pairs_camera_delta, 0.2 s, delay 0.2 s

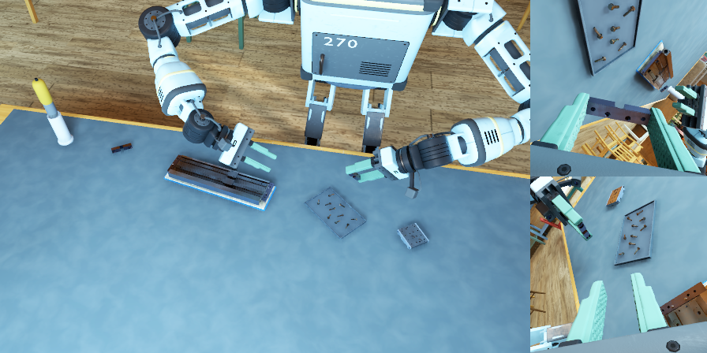R 10 -38 1207, 88 44 19, -43 90 -7, 27. L 244 -7 1205, -80 25 54, -60 -31 -74, 61. Base. Camera 1013, -1 -65 -76

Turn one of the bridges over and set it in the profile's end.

R: position x=+38 y=+2 z=-15 rotation rx=-24.3 ry=+8.1 rz=-14.5 | L: position x=-84 y=-13 z=-20 rotation rx=-1.9 ry=-17.6 rz=+18.6 grip=-10 | base forward=+0 left=+0 turn_left=+0.0
